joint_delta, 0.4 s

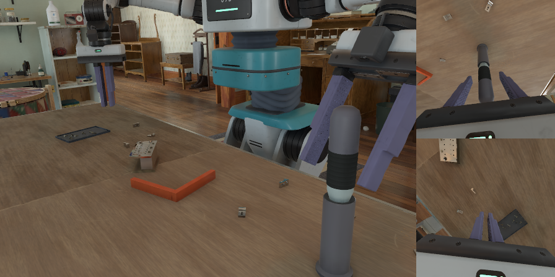R joints 107 38 -113 100 -79 76 8, 471 -179 123, 0 0 -100, 77 -64 0, 13. L joints 77 92 -78 81 102 -61 -22, 477 608 157, 49 -8 -87, 15 99 0, 80. Torso joints 321. Base. Camera 829 835 323, -55 -78 -30, -81 59 -5

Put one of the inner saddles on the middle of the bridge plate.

L529544554535495416509500 B500500500
